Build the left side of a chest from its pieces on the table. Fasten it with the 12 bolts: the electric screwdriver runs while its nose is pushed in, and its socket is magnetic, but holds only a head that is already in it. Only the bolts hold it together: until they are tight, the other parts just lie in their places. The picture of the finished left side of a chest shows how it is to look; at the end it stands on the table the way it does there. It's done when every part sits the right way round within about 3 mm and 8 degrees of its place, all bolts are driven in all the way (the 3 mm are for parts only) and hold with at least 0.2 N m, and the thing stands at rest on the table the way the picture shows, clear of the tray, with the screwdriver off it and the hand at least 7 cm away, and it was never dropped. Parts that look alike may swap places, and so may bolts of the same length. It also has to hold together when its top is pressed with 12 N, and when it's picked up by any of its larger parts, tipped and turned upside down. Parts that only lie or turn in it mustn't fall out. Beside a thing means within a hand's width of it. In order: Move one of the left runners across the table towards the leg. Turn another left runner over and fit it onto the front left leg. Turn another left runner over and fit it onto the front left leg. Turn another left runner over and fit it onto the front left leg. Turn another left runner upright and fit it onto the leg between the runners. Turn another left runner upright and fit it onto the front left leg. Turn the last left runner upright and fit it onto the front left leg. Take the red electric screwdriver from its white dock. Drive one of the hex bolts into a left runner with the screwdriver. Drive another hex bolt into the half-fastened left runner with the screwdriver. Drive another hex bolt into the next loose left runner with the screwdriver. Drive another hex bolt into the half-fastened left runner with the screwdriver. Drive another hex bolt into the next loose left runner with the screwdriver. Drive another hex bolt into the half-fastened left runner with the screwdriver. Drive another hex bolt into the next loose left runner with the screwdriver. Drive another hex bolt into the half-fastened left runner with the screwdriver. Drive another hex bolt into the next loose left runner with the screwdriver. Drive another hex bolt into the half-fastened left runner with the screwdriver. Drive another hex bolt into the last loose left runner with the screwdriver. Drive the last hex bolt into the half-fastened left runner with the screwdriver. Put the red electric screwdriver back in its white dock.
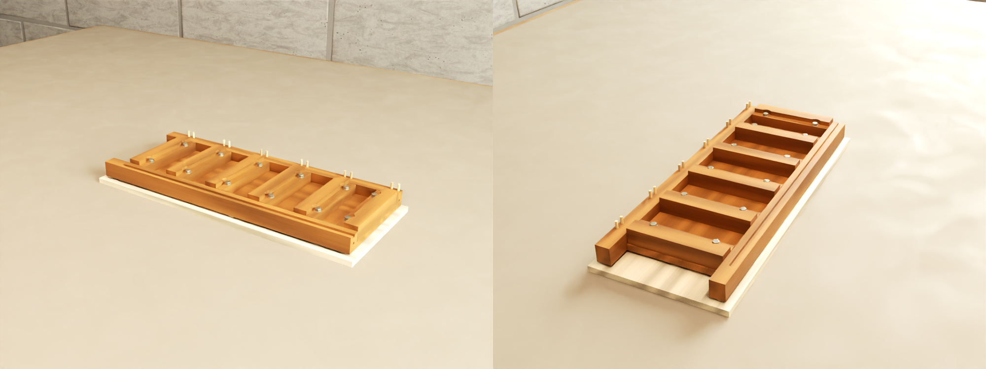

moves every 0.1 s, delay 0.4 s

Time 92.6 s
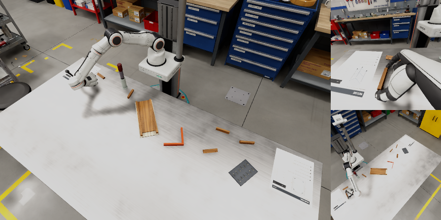C551 R332767540454578543567499574069t521505677i521627678m509563592r486559581l468558574e415662535

Rr500500503l500501504
Rm499500501r500500503
Rr500500503
Rm500500501
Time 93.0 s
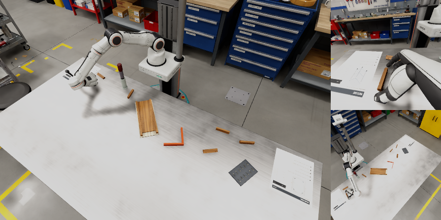C551 R332767540454578543567499574078t521499677i521634678m509562603r486557589l470555580e415662535

hold
hold
hold
hold
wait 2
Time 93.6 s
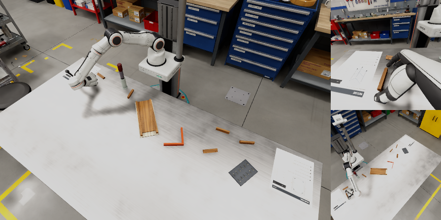C551 R332767540454578543567499574078t521499677i521634678m509562606r486557593l470556584e415662535

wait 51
R501495501500499500500
R501488501498499499500
R500482501496498496500
R500481502493496491500
R499483503491495488500
R498486503490494487500
R498489503490493487500t500499500i500501500
